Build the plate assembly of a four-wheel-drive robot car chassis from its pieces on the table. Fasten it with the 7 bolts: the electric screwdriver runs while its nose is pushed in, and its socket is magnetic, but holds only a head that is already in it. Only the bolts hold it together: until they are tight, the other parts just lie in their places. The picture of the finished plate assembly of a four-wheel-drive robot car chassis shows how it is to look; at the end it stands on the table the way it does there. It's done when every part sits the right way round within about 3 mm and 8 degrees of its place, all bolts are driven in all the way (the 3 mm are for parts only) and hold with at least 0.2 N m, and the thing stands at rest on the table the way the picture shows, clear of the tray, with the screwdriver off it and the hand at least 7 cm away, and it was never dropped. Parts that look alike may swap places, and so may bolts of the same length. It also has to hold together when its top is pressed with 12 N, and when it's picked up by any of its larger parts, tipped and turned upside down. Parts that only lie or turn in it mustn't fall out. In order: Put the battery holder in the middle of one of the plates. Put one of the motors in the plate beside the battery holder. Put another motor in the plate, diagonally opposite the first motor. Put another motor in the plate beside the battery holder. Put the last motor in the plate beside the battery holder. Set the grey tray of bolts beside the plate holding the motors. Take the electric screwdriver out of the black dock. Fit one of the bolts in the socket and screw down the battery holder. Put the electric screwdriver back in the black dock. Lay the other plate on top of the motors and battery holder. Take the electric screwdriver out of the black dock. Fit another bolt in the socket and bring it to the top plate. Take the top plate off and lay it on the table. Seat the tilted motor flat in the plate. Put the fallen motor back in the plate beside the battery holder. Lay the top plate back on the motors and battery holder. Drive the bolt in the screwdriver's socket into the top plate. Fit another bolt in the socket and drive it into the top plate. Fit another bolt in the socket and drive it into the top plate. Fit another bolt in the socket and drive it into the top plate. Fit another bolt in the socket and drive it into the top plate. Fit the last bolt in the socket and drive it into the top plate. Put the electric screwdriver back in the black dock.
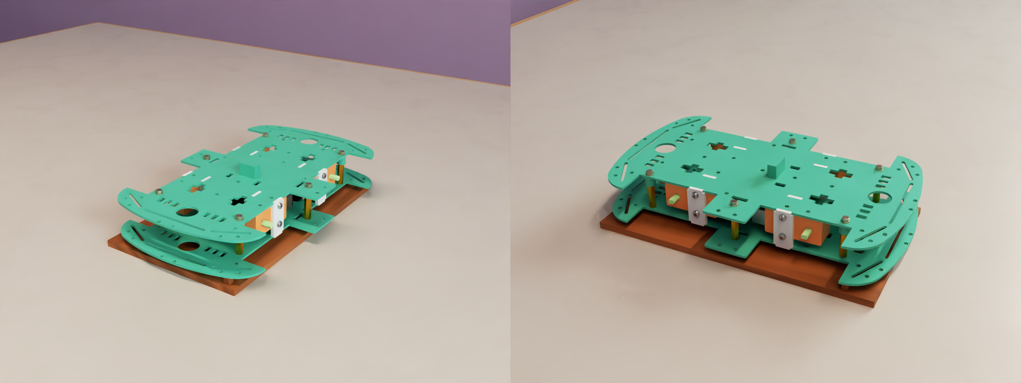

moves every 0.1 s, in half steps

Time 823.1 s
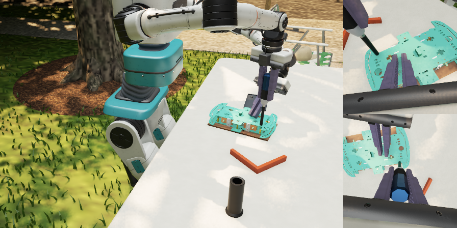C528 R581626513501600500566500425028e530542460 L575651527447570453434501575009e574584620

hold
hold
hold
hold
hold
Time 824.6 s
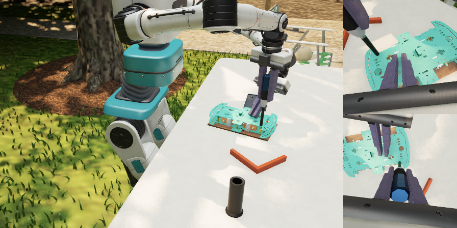C528 R581626513501600500566500425028e530543460 L575651527447570453434501575009e574584620

hold
hold
hold
hold
hold
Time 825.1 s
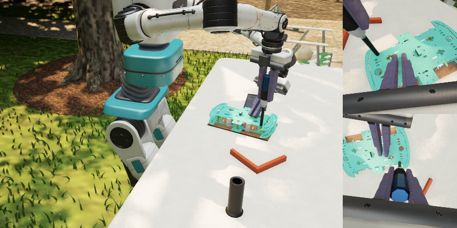C528 R581627513501600500566500425028e530543460 L575651527447570453434501575009e574584620

hold
hold
L498506501
hold
hold
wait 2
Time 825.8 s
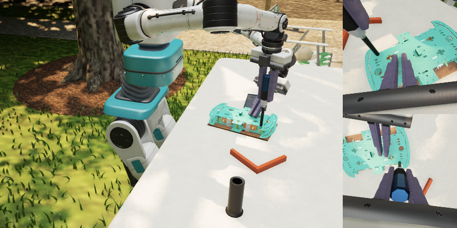C528 R581627513501600500566500425028e530543460 L575651527447570453434501575009e574584621

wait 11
R500512500
R500510500
R498502501
R498494501
R499482498 L498504501
R499470498 L498502501
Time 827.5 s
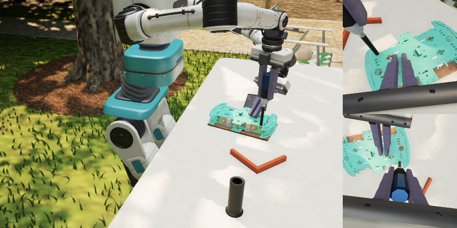C528 R581624513501600501566500425028e529542460 L575651527447570453434501575009e574584621

R499458498 L498494501502498499500
R500462500 L499484503506494501500
R501470502 L503478508513486506500
R500480500 L505476516524474508500
R500488500 L509480525536460512500
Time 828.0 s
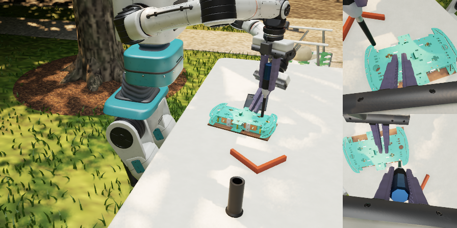C528 R581616512501600501566500425028e528538460 L575647528450574455426491567009e576579624

L514488534544446517500
L517494541547438517500
L520496549549436516500
L523498554549432516500
L523502559547430515500e502450522
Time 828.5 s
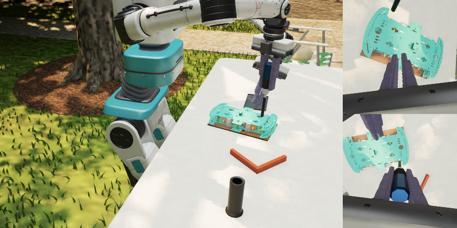C528 R581616512500600501566500425028e528538460 L580645540461585464408460504009e577567631

Re498498501 L524502563544430512500
R500498500 L525500565541428509500
L525502565539426506500
L521510565537424505500
L522510564534422504500
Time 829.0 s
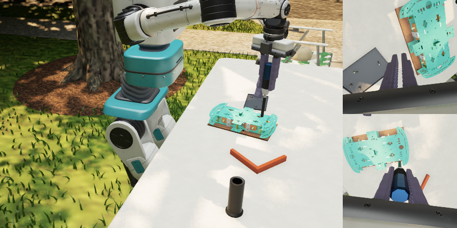C528 R581616513500600501566500425028e528538460 L587646558475594476436466431009e576554638

L525512565533422503500
L523514561531422499500
L523516559528420496500e492486517
L521518555525420494500e494498520
L518520550522420493500e496506517
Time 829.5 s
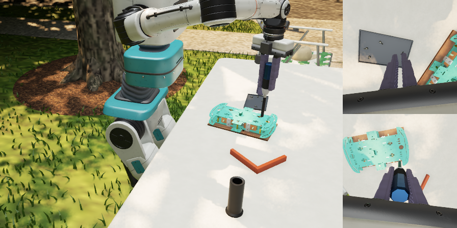C528 R581615513501600501566500425028e528538460 L594651576491599490512491401009e574548643

L514520541519426493500e498510511
L512518533516434492500e500516507
L509510521512452492500
L505508511506470494500
L502506503503486498500
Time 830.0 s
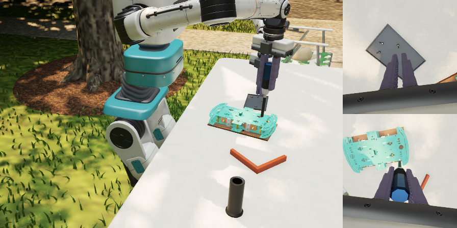C528 R581616513500600501566500425028e528538460 L597655583500600499556499417009e574550645

L501500502502496499500
hold
hold
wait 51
L500502500
L501508502500498500500
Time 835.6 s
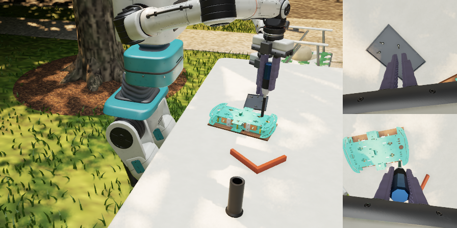C528 R581616513500600501566500425028e528538460 L597655583500600500556500417009e574550645

L505516504
L506526506
L507532507
L505530504
L503524501500498500500e502524499
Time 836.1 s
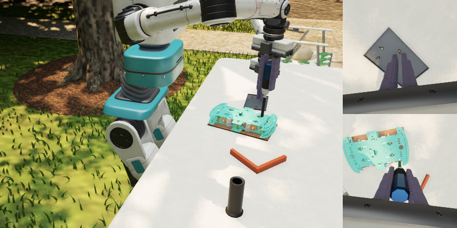C528 R581616513501600501566500425028e528538460 L598661584500600500557500418009e575554644

L500518500
L500512500e499518506
L500508500
hold
hold
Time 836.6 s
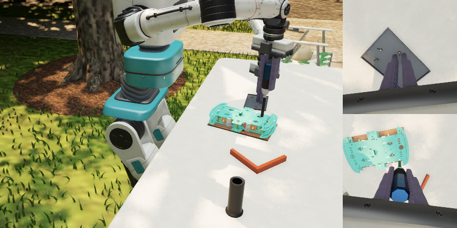C528 R581616513501600501566500425028e528538460 L598664584500600500557500418009e574558644

hold
hold
hold
hold
hold
hold
L500504500500500500491
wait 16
R502498503502504499500 L500500500
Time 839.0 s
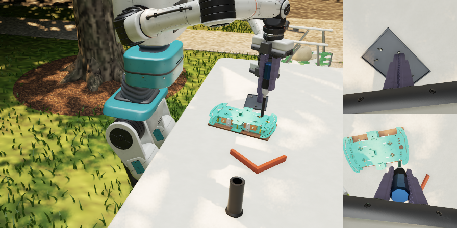C528 R581616513501600501566500425028e528538460 L598664584500600500557500418002e574558644

R501496509506508498500 L500494500
R501494521512516497500 L500482500497508499500
R503492534518526498500 L500474500496520500500
R505488549523534499500 L498476501491536501500
R510488563528538499500 L497480499485550503500
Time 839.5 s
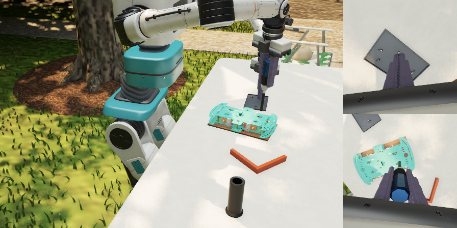C528 R582614520504599514550510414028e527539458 L598660585500600496544497410002e573557648

R510492572531540499500 L496486500481564500500
R512496578530542502500e506508501 L496490500479572497500
R510500579531540504500 L496492500477576494500
R510504579532540506500 L497492502475576490500
R510506575534540509500 L495494503474576488500
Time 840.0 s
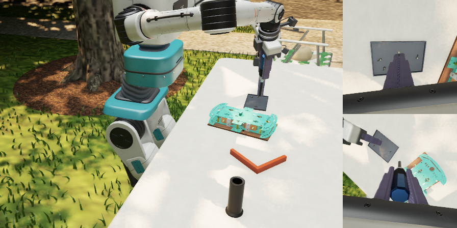C528 R585614539511593536517534408028e528543459 L597657585495598480485479403002e568559660

R508506571534536512500 L497494502474576486500
R507510562531532511500 L495496503474574481500
R507516555528530510500 L495496503473572480500
R507522548523522509500 L495494503470572476500
R509528540516514506500 L495494503469572475500e478516526
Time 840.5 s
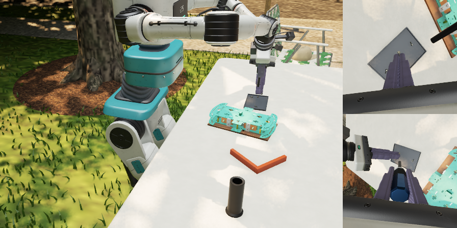C528 R587618558517579558482561423028e531551460 L596655586489590459419468451002e561565669

R511532531508508502500e515516519 L495496503469570470500
R509530525 L497498502469568467500
R505520518 L497498502471562466500
R502516511 L497500502473554470500
R500506504 L497498499480540477500
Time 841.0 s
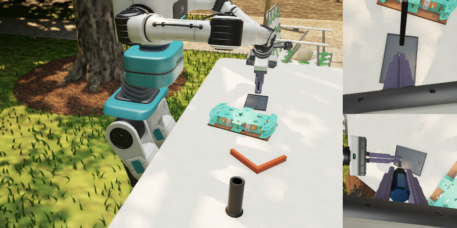C528 R589625565519577560479563426028e534555464 L594654586484580442401491514002e556570673

L498498501487526484500
L500498500492514491500
hold
hold
hold
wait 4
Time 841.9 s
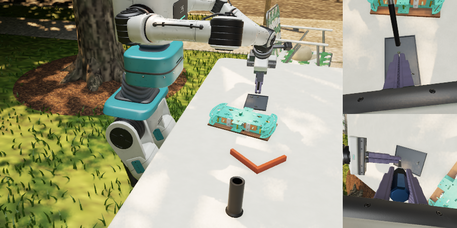C528 R589626565519578560479563425028e534555465 L594654587483578439404500527002e555572674

hold
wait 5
R500500500501502502500
R502506503504518514500
R505514508508536531500
R504514509509546537500
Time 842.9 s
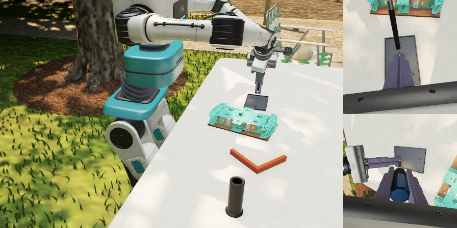C528 R590628566518578560456561434028e535555466 L594654587483578439404500527002e555572674

R502512506509548537500
R499506506508532523500
R500506504503510508500
R502502503495480484500
R501500502490452462500
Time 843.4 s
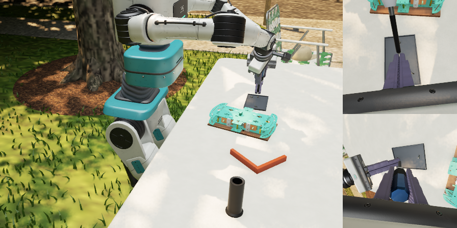C528 R590629567518578560442558442028e536554468 L594655587483578440404500527002e555572674

R500498500486436449500 L499496498
R500500500485432448500
R502500503484432446500
R502500503485434448500
R501498502495478482500
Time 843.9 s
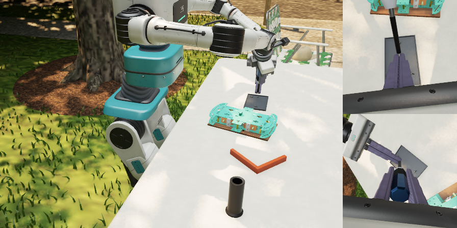C528 R590629568518578561521557421028e536560467 L594654587483578439404500527001e555572674

R500500500508536528500
R500500500515564550500
R499500498516570554500e502474506
R497500499516570554500 Le500500500
R496500498515566552500
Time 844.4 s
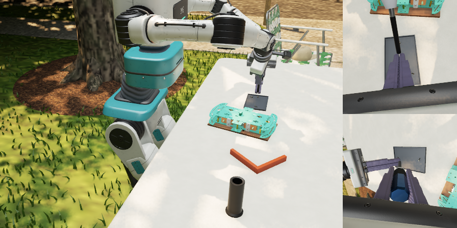C528 R590629567519578560448560439028e536555468 L594654587483578439404500527002e555572674

R498500497504522517500
R499504498492464472500
R504498500485436450500
R506496501484430446500
R502496503484430446500
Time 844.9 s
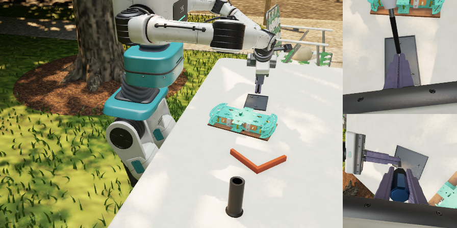C528 R590629567518578561495562422028e536558467 L594654587483578439404500527001e555572674

R499494506485434448500
R498496504494476480500
R498498501508530523500
R499502498515558545500
R501504497514560548500
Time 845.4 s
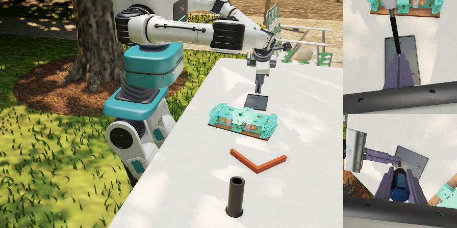C528 R590630568518578560484563424028e536558467 L594654587483578439404500527002e555572674

R500502500507534526500
R501502502500500500500
R500498500497490492500
R498496497
hold
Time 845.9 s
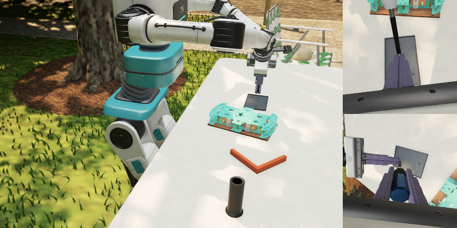C528 R590630567518578560478563425028e536557467 L594654586483578439404500527001e555572674

hold
hold
R500498500
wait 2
R500500500
R501502502 L500502500500500500514
L500502500500500500509
